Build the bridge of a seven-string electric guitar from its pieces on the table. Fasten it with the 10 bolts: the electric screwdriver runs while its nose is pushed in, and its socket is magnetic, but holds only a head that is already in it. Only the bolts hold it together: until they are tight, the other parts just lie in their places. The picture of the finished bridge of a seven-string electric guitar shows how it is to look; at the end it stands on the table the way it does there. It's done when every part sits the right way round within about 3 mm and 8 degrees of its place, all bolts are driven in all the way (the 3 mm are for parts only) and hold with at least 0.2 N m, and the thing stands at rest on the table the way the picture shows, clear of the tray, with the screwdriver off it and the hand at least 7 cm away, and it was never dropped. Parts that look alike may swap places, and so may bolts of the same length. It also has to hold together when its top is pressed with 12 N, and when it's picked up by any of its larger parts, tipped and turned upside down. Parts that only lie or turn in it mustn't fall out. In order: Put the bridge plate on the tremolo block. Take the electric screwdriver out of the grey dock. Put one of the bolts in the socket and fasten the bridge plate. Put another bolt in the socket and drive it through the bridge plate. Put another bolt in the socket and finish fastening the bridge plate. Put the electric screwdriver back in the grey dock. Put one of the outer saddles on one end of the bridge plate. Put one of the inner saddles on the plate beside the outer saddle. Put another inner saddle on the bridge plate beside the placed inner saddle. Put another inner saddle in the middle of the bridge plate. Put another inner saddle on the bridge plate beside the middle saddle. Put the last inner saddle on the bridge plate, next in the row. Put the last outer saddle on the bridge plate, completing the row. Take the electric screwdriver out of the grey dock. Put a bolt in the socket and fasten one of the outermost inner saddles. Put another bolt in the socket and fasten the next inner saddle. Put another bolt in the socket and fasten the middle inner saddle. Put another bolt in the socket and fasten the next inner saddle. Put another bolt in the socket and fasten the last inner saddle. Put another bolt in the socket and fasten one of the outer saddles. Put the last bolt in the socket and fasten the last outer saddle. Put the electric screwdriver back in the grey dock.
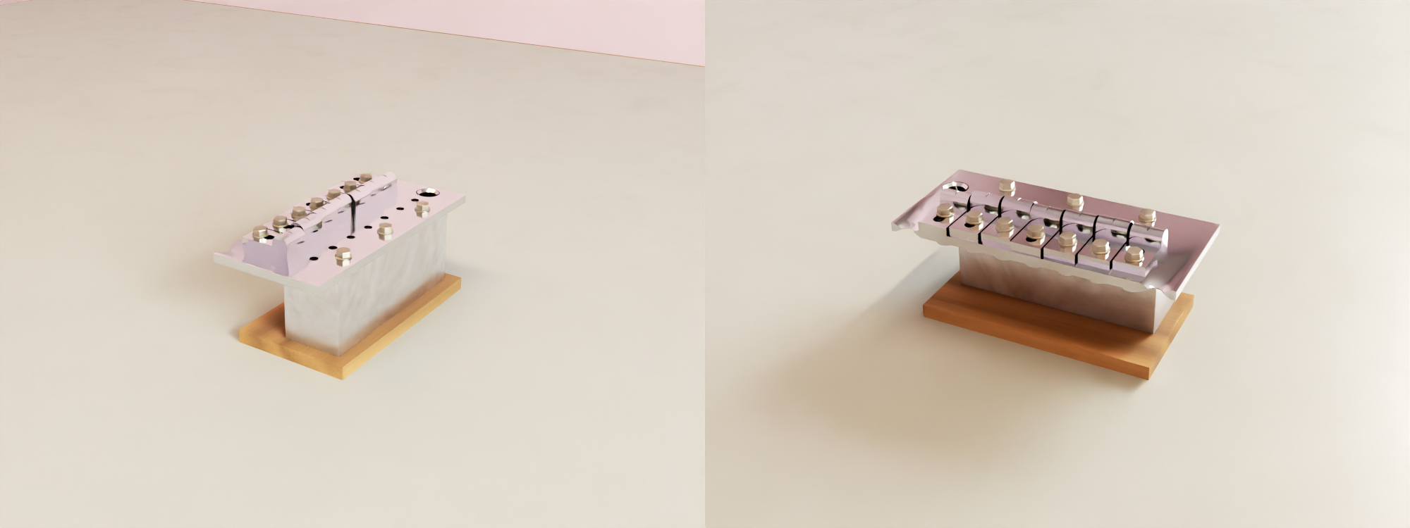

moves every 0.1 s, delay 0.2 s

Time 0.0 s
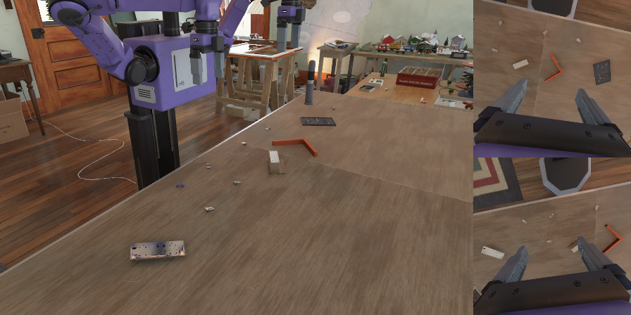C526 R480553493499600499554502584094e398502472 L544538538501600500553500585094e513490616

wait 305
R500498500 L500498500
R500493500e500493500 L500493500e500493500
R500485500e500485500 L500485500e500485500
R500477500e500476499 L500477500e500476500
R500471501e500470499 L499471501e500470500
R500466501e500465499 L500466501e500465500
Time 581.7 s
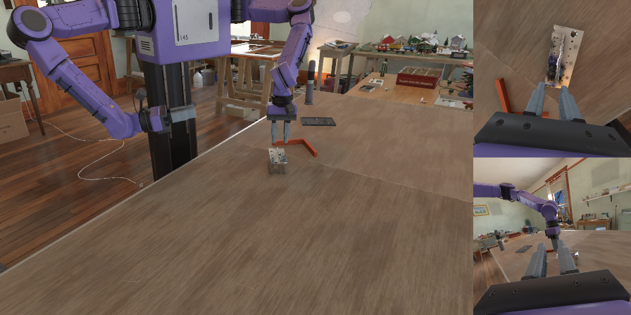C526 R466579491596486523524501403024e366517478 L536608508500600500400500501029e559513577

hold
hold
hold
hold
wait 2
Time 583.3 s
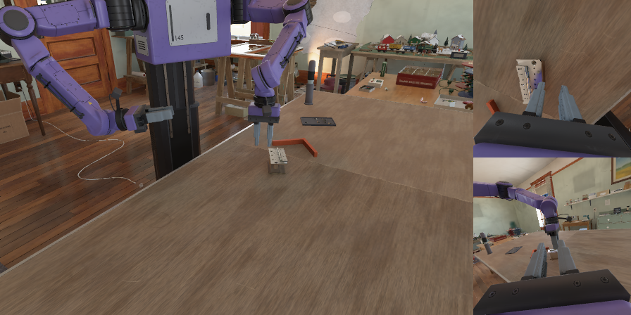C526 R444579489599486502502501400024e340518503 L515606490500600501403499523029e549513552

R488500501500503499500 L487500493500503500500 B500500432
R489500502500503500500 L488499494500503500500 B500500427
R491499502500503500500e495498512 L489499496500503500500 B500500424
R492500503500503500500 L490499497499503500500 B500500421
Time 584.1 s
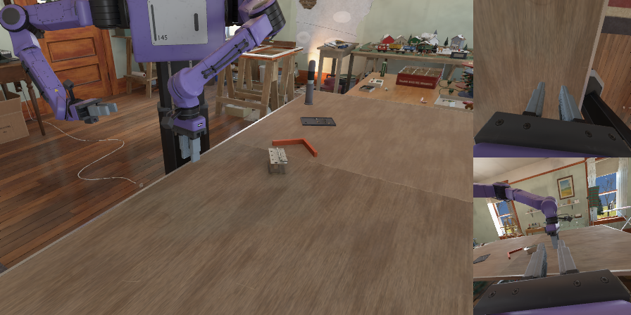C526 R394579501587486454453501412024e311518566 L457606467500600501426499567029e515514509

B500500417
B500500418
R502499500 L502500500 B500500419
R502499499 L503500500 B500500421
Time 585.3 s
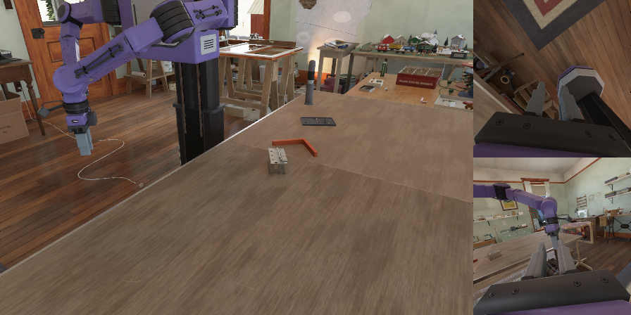C526 R349579548543486411410501457024e320518646 L381606483501600501480499598029e453514480

R506500488500496500500 L514500492500496500500 B500500473
R506500487500496500500 L515500491500496500500 B500500480
R506500487500496501500 L515500491500496500500 B500500487
R506499487500496501500 L515500490500496500500 B499500494
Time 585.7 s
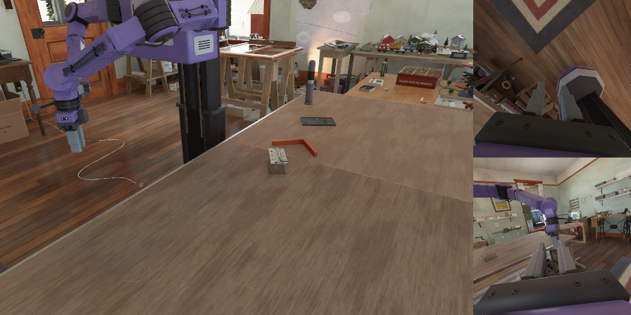C526 R347579553538486409408501462024e321518651 L375606487501600500486500599029e448513477

R506499487500496500500 L514500491500496500500 B495500499
R505499489 L513500492500497500500 B487500501
R505500494500498500500 L510499496500498500500 B478500501
R504499499 L507498499 B468500500
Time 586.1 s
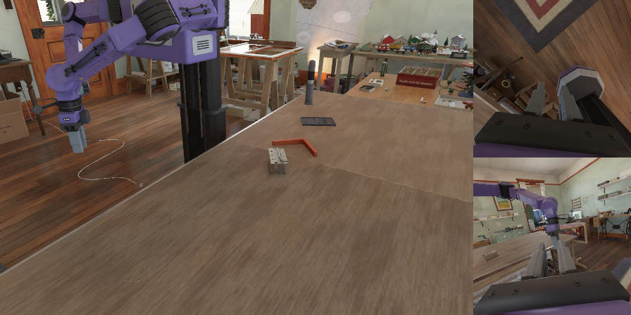C526 R349579551541486410409501459024e319518647 L379606485501600501483500598029e453512477

B460500499
R501499503 L501499502 B452500499
B446500499
B440500499
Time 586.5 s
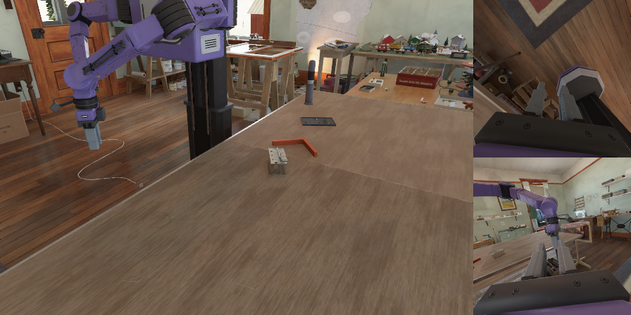C526 R357579559542486410410501457024e325517655 L388606494501600501481499598029e460512485

L500499501 B436500499
B433500499
B431500499
B430500498
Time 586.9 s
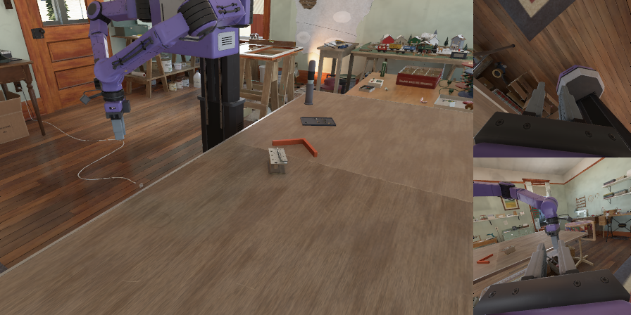C526 R374579583542486410409501458024e344517682 L404606518501600501482500598029e479512511

B431500498
B433500499
B437500499
B441500499
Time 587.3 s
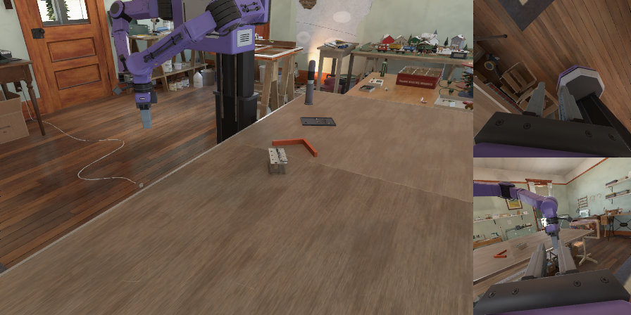C526 R392579608541486410409501458024e362517706 L422606543501600500482500598029e496512535

B447500499
B454500499
B462500499
L500501498 B470500500
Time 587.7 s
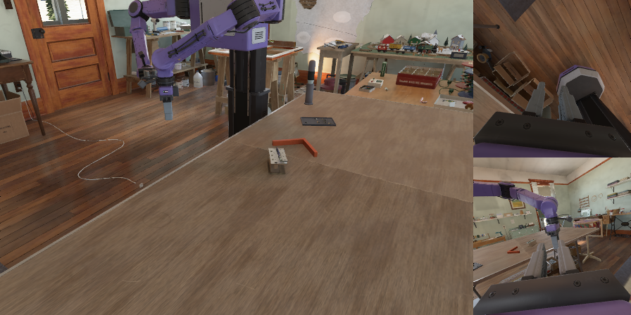C526 R405579626541486410409501458024e374518722 L435606561501600500482500598029e507512550

R499501497 B479500500
L500501498 B488500500
B496500501
R500501497 L501501497501499500500 B500500506
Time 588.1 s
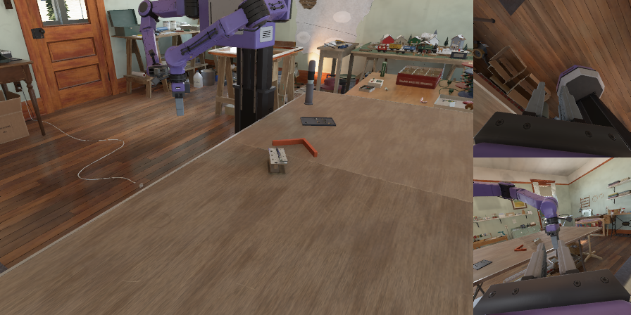C526 R414578637541486410409501459024e382518733 L443606572501600500483500598029e516512562

R501500495500499500500 L504501496 B501500512
R504499492500497500500 L509500494500497500500 B500500520
R506499490500496500500 L513499494500497500500 B500500526
R508500489500496500500 L515499493500496500500 B500500532
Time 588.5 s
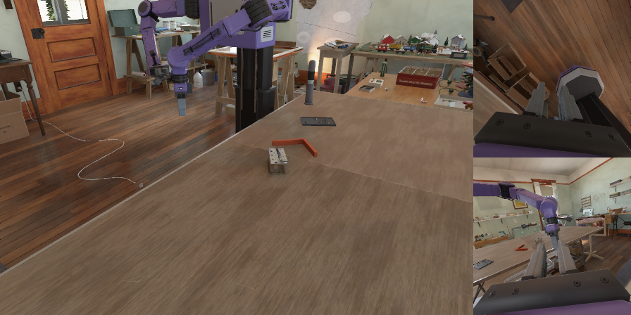C526 R414579634543486411410501456024e380517728 L446606570501600501479499598029e521511561

R507500489500497500500 L514500493500497500500 B500500538
R506500489500497500500 L513501494500497500500 B500500544
R506500490500497500500 L514501495500497500500 B500500550
R508500491501497500500 L514500496500497500500 B500500555
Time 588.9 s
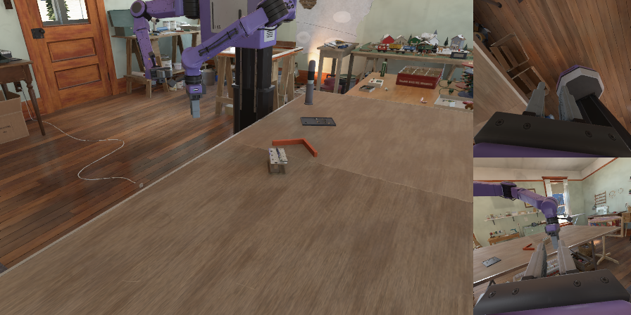C526 R422579621556485419418501443024e374518707 L463606562500600501465499594029e539510563

R508500492501497500500 L514500496500497500500 B500500560
R508499493500497500500 L513500497500497500500 B500500564
R507500494500497500500 L512500498500497500500 B500500569
R507500495 L511500499500497500500 B500500573
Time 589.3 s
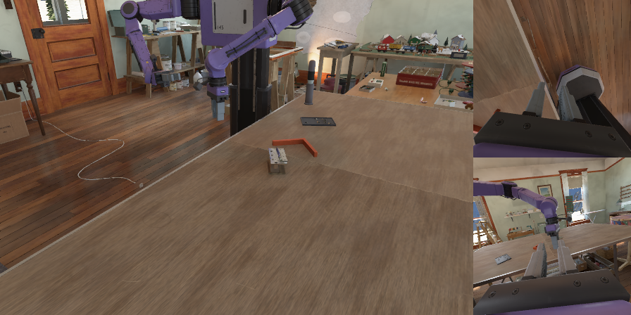C526 R436579605572486432432501427024e371518678 L489606556500600501447499585029e563510570

R507500495500498500500 L510499499 B500500576
R507500496 L509499501500498500500 B500500579
R506499497500498501500 L508499501500498500500 B500500581
R505499498 L507500501 B500500583
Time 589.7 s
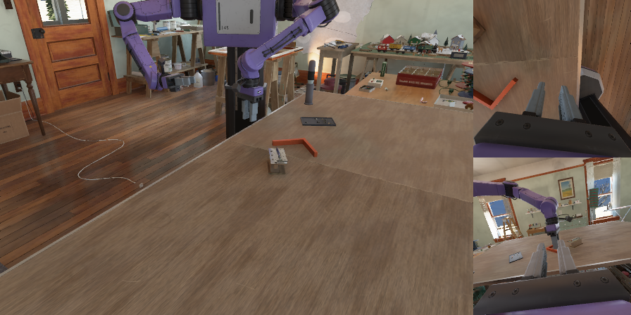C526 R457579589587486452452501412024e376518644 L520606555500600501427499568029e589509587

R504499499500499500500 L506500501500499500500 B500500584
R503500499500499500500 L504500502500499500500 B500500585
R502500500 L503500502 B500500586
R502500500 L502500502 B500500586
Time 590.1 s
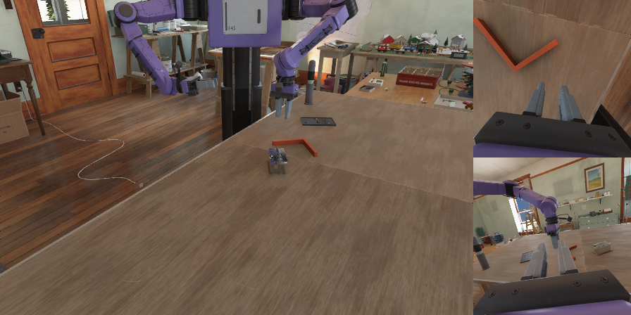C526 R480578580595486474474501404024e385518619 L549606561500600501413499549029e607509604

B500500585
R500500500 L500500500 B500500583
R498500500 L498500499 B500500581
R496500500 L497500498 B500500579
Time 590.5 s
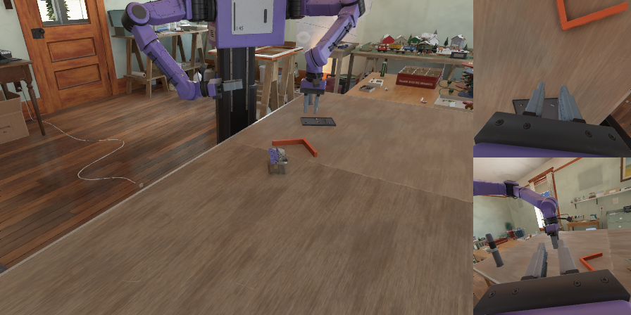C526 R510579576599486503503501400024e411518583 L581606579499600501402499522029e626509640

R496500500500501500500 L496500497500501500500 B500500576
R495500500 L496500496 B500500573
R495500499500502500500 L495499495500502500500 B500500569
R493500498500502500500 L494499494500502500500 B500500564
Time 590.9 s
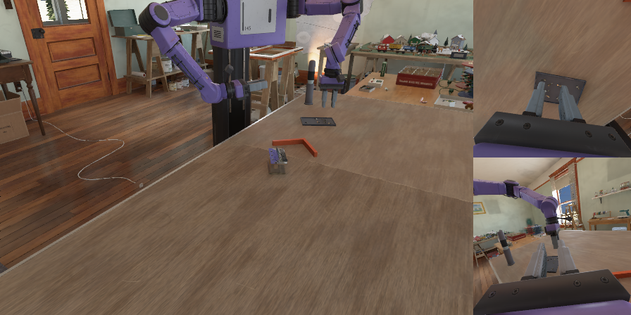C526 R530579579596486523523501403024e429518568 L600606595499600501400499501029e630509661

R493499497500502500500 L494499493500502500500 B500500560
R492499497500502500500 L494500492500502500500 B500500555
R491500497500503500500 L494500491500503500500 B500500550
R490500497500503500500 L493500489500503500500 B500500543
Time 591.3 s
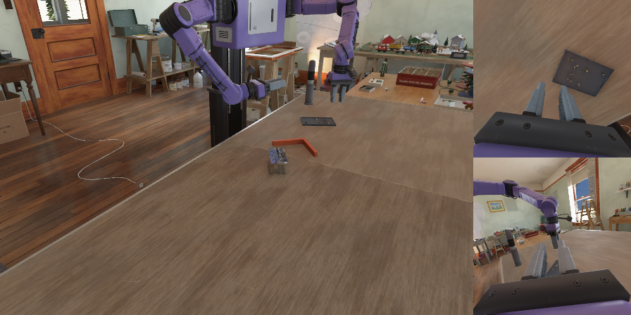C526 R547579584591486539540501408024e449518556 L613606613499600501401499484029e630510683

R490500496500503499500 L493499488500503500500 B500500538
R490500495500503499500 L493500488500503500500 B500500532
R490500494500503500500 L494500488500503499500 B500500526
R490500494500503500500 L494500487500503499500 B500500518
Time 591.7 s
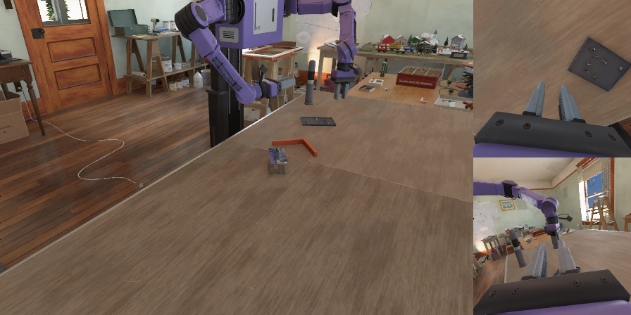C526 R557579589586486549549501413024e465518549 L619606625499600501404499474029e627510698

R489500493500504500500 L493500486500504500500 B500500512
R488500493500504500500 L492500486500504500500
R489500494500503500500 L492500487500503500500
R491500495500503500500 L494499488500503500500
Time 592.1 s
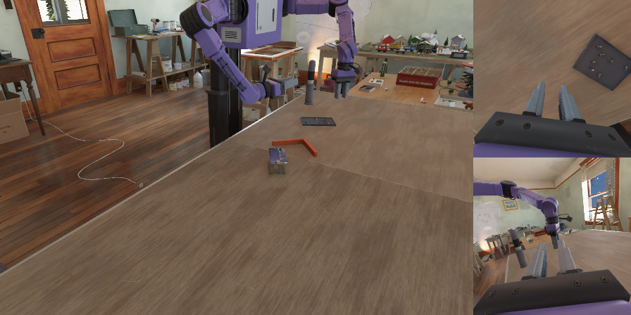C526 R558579590586486550550501414024e465517549 L620606626499600501404500472029e625511699

R494500497 L496499492
R497499499
L500500499
R500500500
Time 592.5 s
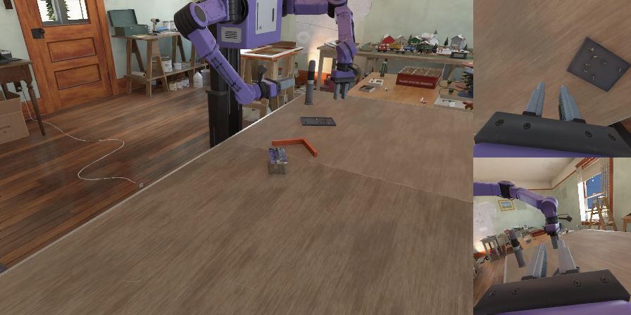C526 R555579588587486547547501412024e461517551 L618606622499600501403499476029e624512695

hold
hold
hold
hold
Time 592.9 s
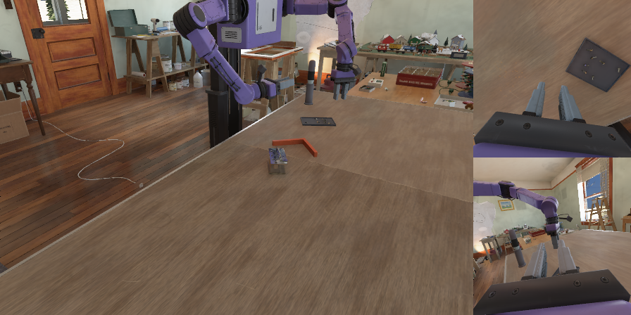C526 R554579588587486546547501412024e460517551 L618606621499600501403499476029e624512694

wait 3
R500502500 L500502500
R500509500e500509500 L500509500e500509500
R500517500e499518500 L500518500e500518500
R500524500e497526501 L500524500e500525500
R500524500e498525501 L500524500
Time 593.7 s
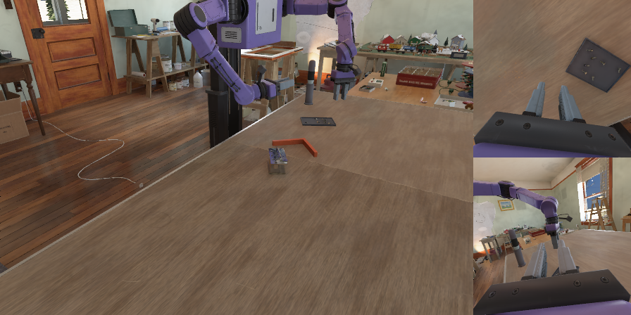C526 R554581588588486546547501412024e461520551 L618608622499600501403499476029e624515694

R500519500e499520501 L500519500
R500510500
hold
hold
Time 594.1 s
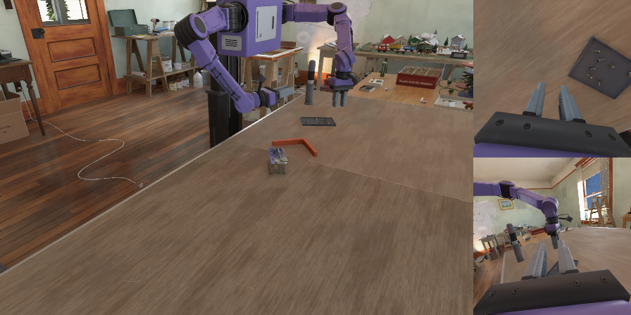C526 R555588588587486546547501412024e460527551 L618615621499600501403499476029e624521694

hold
hold
hold
hold
hold
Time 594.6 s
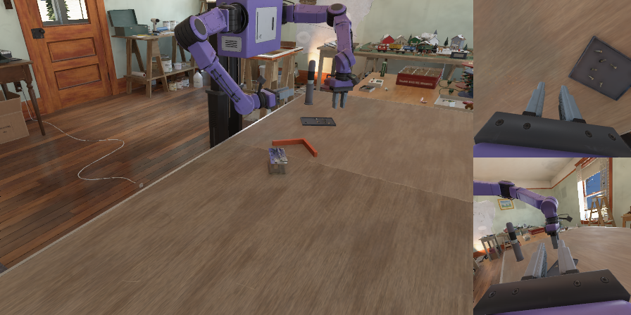C526 R554589588587486546547501412024e460528551 L618616622499600501403499476029e624522694

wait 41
R500500501
R501497505496496497500 L507498506499500501500
R503494511492492493500 L516496514499499501500
R504491514488488489500 L529494523498497502500
R504490516487487488500 L538492530498496502500
R504490516487486487500 L544491534498494502500
R503490516488486487538 L545490536499493501500
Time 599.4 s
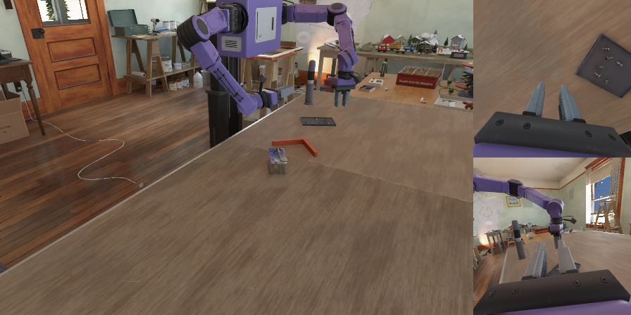C526 R556587591581484557555487418024e465527549 L625615627498600499403497474029e626520703

R503490516489486487500 L546490536500491500500
R503490515489487487500 L546489535501490499500
R503490515489487487500 L542490533502490499500
R503490515489486486500 L537492531502490499500
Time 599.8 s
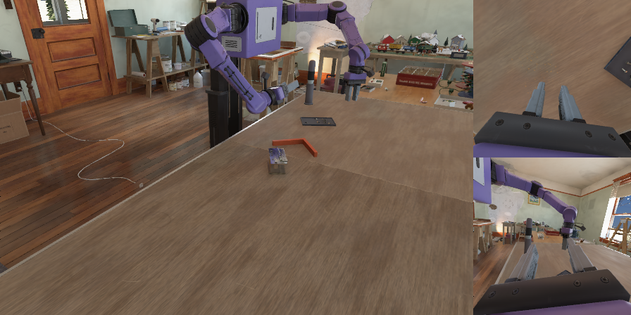C526 R557583597567481572564466432062e472526547 L641611640497600497406496465029e628518715

R504490515489486486500 L529494525502492498500
R503490515490486485500 L522496518502494499500
R503491515490487486500 L513497510502496499500
R503491515491487486500
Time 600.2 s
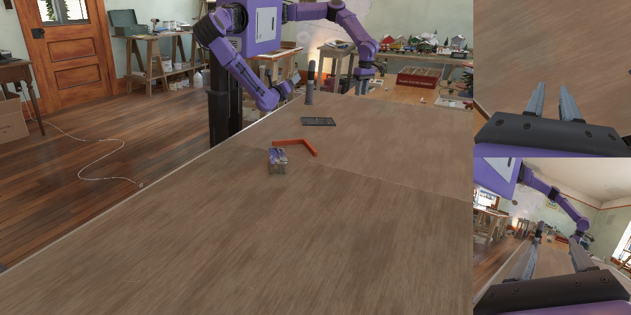C526 R559579602550482585567445449062e480525546 L654608650499600499411498455029e628517721

R503490515491486485500
R502491514491486485500 L500500501
R502491514492486485500
R502492514492486485500
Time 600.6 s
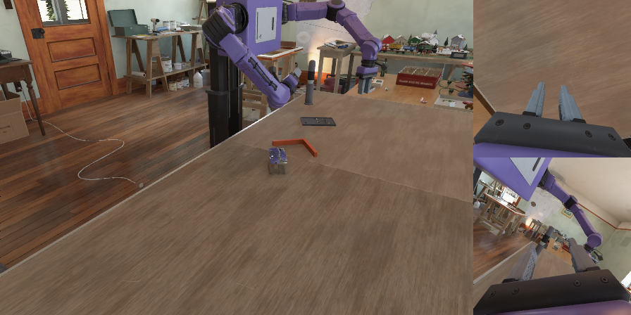C526 R560576607531485594562428468062e488523545 L656608652499600500412499452029e628516721

R503491514493486485500
R503491513493486485500
R503491513493486484500
R503491513493486484500
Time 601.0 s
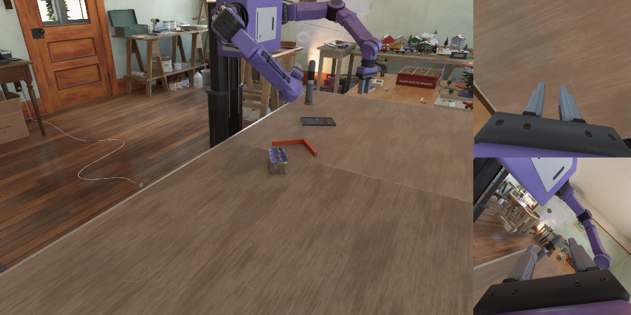C526 R561573612512490599551415485062e496521546 L656608652499600500412499452029e628516722

R503492513494486484500
R503492513494486485500
R503492513494486485500
R503492513495485485500
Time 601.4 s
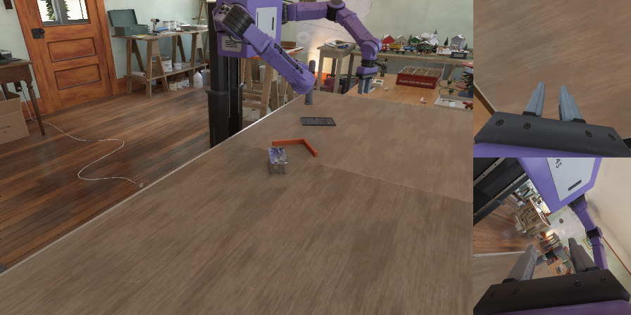C526 R563570616495497600536407499062e502519547 L656608652499600500412499452029e628516722

R503492512495485484500
R503492512495485484500
R503492512495485484500
R504492512496485484500
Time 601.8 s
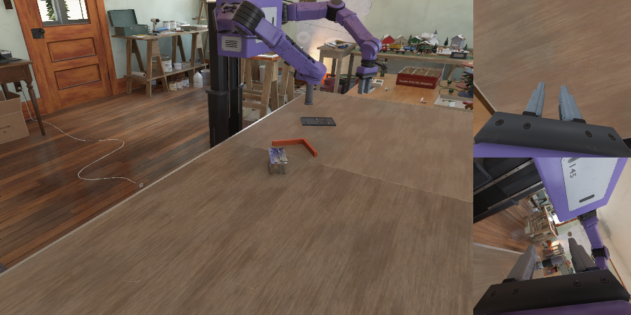C526 R564566622474508596513402511062e513515550 L656608652499600500412499452029e628516722

R504493512497485485500
R504494513497485485500
R504495513497485485500
R505495513497485484500
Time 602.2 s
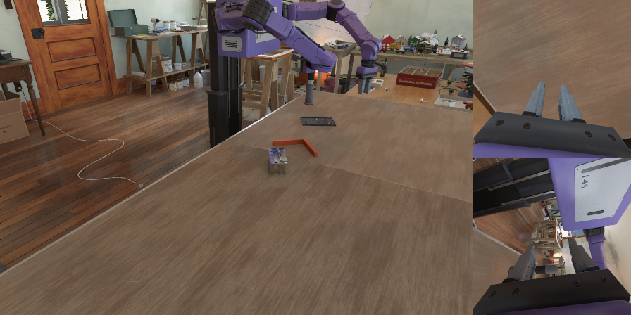C526 R566563626459519589491402516062e521512554 L656608652499600500412499452029e628516722

R505496513497485484500
R506496513497485484500
R506497513497485484500
R507497513497485485500
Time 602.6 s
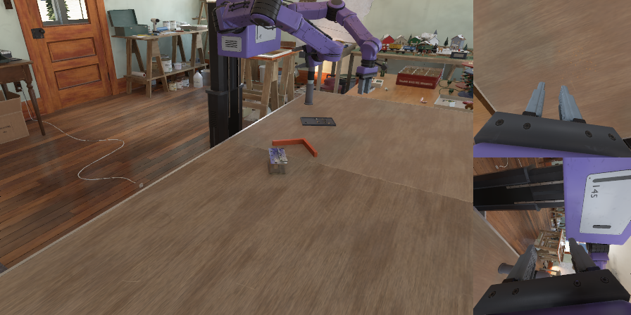C526 R568561631448531579468406516062e528508558 L656608652499600500412499452029e628516722

R507497513498485485500
R507498513498484485500
R507498514498484485500
R507499514498484485500
